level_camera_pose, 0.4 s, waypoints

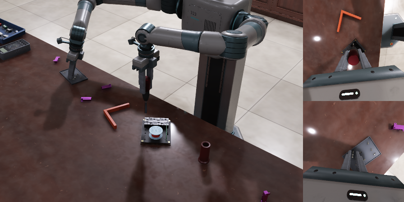R -401 1188 1820, -24 97 4, 14 0 99, 18. L -2 1003 1446, 1 100 0, 58 0 81, 37. Base. Camera 1217, 1 60 80, 100 -2 0
R400797705476597504514500599018 L499751611501600500558500581037 B500500500

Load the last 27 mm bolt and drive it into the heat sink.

R400797705476597503513500599009 L499750611501600500558500581027
